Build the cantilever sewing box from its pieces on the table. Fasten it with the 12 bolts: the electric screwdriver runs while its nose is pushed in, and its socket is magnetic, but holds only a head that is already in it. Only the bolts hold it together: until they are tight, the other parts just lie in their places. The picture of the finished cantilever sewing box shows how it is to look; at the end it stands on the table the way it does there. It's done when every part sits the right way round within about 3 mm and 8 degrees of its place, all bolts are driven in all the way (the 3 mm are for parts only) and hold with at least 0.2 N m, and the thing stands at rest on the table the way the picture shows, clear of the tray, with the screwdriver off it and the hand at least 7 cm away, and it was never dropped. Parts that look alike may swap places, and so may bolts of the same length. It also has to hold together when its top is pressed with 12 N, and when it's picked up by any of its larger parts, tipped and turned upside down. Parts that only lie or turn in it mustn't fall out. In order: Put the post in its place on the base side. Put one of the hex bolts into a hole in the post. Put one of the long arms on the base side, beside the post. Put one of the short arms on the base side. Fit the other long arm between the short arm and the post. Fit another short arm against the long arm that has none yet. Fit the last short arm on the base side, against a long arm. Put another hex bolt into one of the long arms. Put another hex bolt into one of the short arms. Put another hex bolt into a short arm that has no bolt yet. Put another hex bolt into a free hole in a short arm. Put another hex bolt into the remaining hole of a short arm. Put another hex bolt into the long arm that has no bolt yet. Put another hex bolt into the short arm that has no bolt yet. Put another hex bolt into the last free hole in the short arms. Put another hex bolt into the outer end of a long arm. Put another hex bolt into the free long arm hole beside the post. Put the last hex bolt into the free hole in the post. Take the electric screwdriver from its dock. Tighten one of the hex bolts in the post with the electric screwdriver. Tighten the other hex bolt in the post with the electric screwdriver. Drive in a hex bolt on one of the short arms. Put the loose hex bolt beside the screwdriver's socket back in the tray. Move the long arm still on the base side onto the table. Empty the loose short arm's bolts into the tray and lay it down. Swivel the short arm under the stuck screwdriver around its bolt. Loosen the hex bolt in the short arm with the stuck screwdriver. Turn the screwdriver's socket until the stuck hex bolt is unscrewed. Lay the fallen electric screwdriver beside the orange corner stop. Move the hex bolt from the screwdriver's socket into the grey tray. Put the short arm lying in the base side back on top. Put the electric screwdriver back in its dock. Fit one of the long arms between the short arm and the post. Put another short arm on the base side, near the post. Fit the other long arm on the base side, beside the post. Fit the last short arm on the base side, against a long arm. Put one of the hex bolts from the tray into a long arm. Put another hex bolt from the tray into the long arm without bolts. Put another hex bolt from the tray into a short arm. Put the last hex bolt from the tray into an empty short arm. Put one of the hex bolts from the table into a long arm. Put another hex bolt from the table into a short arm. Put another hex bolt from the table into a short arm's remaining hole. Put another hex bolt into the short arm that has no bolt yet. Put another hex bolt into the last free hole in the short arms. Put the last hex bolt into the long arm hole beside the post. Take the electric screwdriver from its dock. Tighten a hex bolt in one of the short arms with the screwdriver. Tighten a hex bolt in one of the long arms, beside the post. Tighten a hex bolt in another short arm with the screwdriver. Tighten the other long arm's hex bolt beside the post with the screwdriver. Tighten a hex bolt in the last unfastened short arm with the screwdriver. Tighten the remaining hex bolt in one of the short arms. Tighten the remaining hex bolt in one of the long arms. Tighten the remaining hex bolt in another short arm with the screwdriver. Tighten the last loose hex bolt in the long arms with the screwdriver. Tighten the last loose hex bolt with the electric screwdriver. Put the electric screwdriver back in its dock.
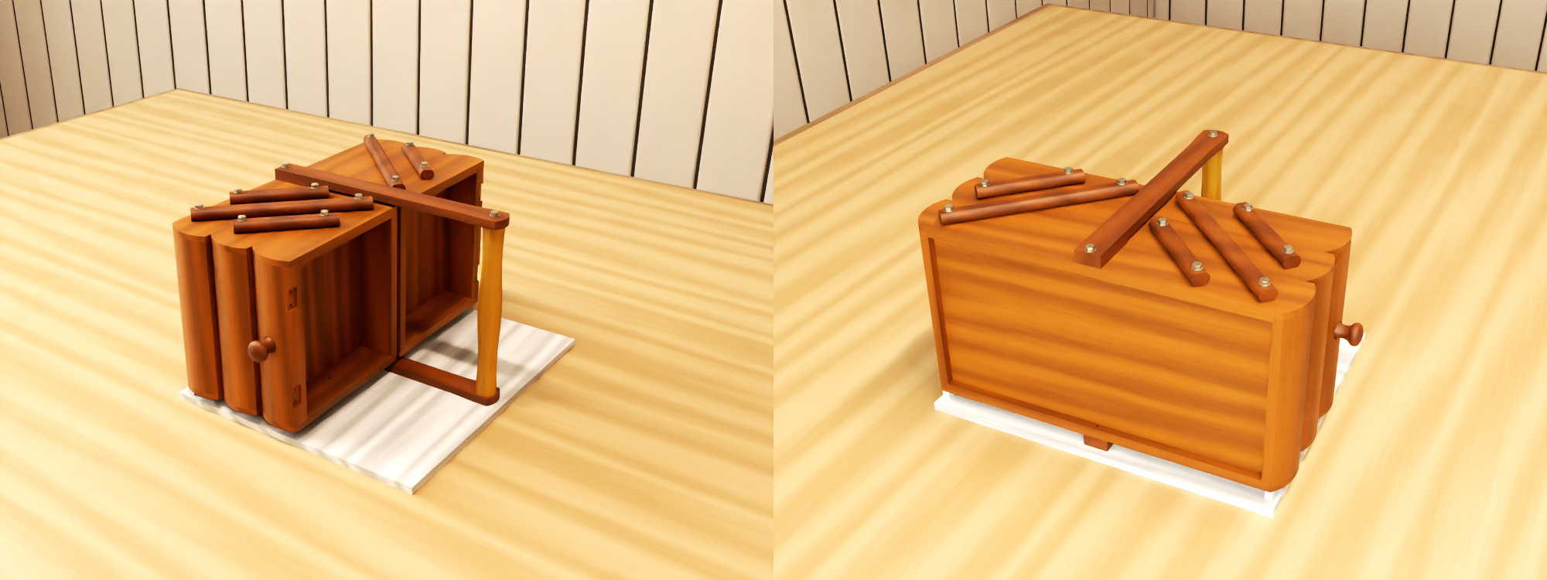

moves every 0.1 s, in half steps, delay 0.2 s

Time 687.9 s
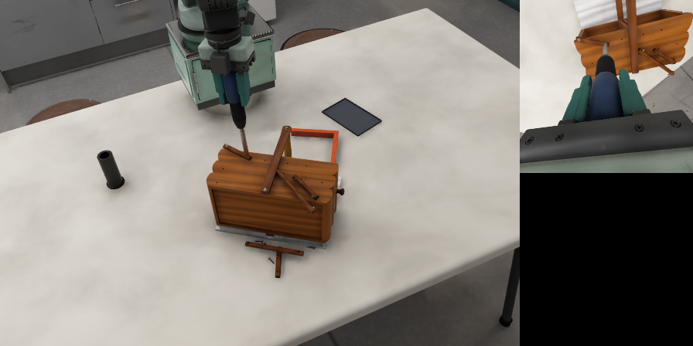C544 R475651459504600492596494471035e462552533

hold
hold
hold
hold
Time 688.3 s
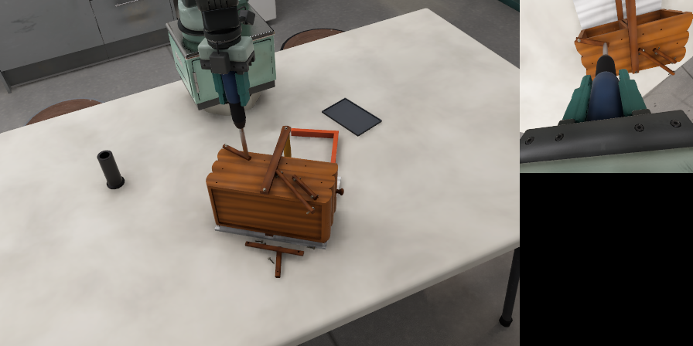C544 R475651459504600493595494471035e462552533

R501498501
R500498500
hold
R497498500
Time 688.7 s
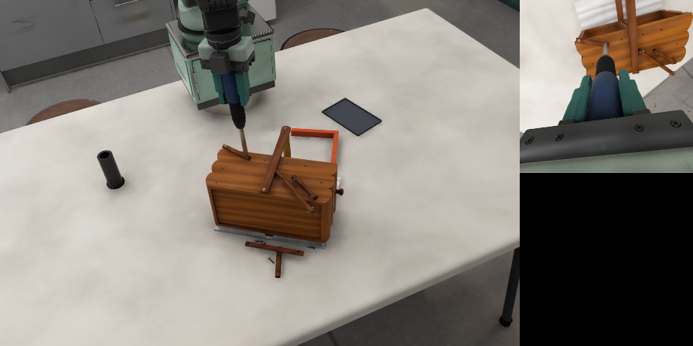C544 R475651459503600493595495471035e462552533

R496498501503498503500
R491498503
R489498502504498504500
R486498502504496504500
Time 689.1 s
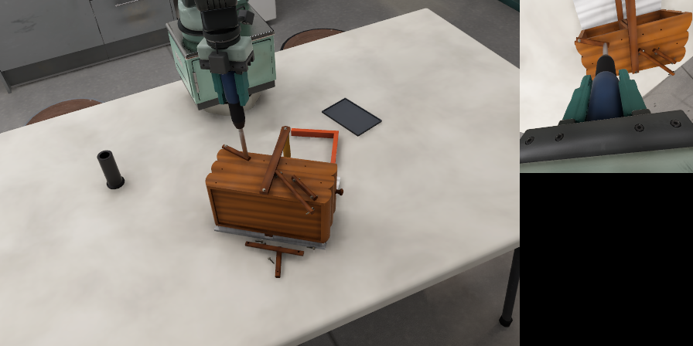C544 R475651459504600492596494471034e462551533

R483498502
R481498504504496504500
R480496502503496506500
R477498502504496507500
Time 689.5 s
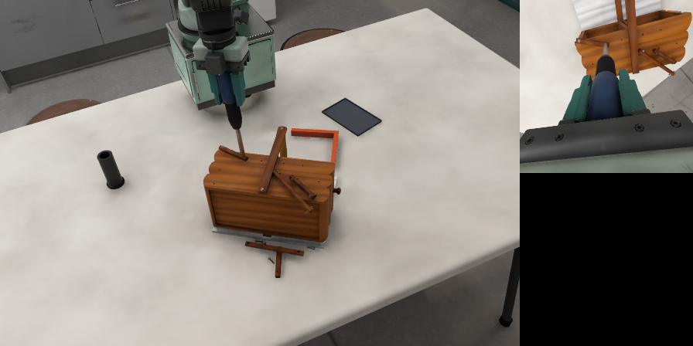C544 R472651459505600493596493473034e460551533

R476496501503496506500
R474496502503496506500
R473496503501496507500
R473496503503496506500
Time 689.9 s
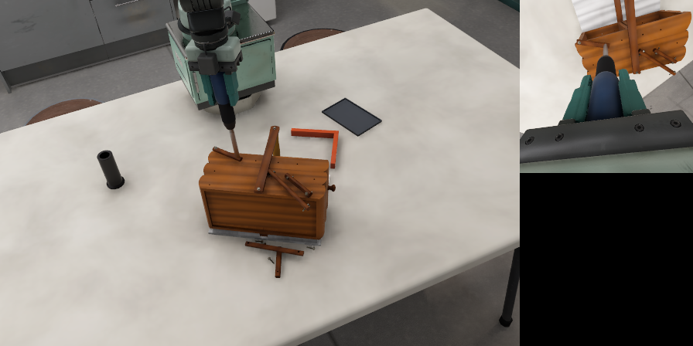C544 R468651459505600493597493477034e459551533

R472496502503494506500
R470496500501494507500
R473496501500494508500
R472496502501494507500
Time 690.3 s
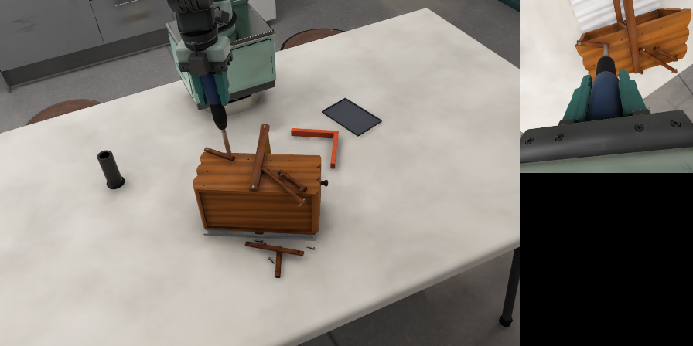C544 R463651460506600494598493480034e457551534

R470496503
R472496502501496507500
R474496502501494507500
R474496502
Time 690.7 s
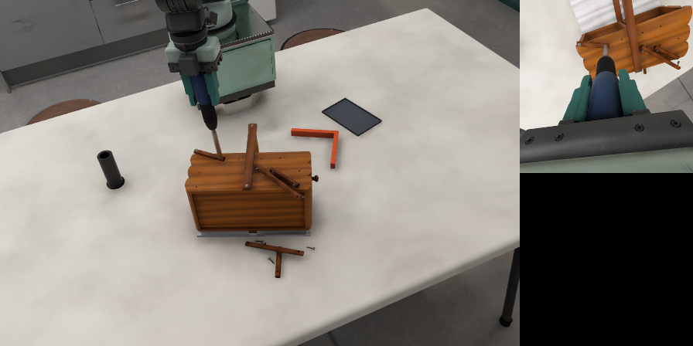C544 R459651460506600494598493484034e455551534

R476496501501496507500
R476496501501496507500
R477496499501496507500
R479498501
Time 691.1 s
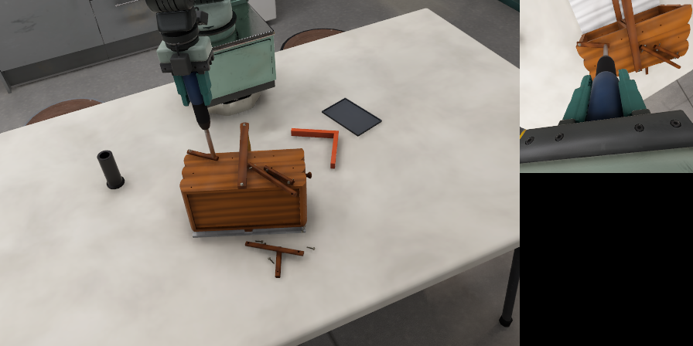C544 R455651461506600494599493487034e454551534

R482498501501498507500
R482498501
R484498501500498508500
R487498501
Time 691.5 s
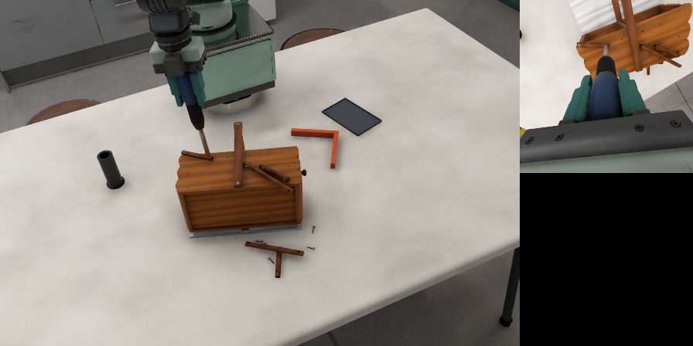C544 R452651461507600495599493490034e453551534

R492498500
hold
hold
R493498498
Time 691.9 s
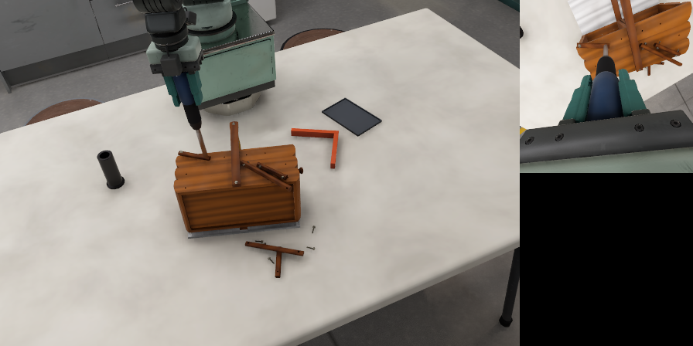C544 R451651461506600494599493491034e453551534

hold
hold
hold
hold
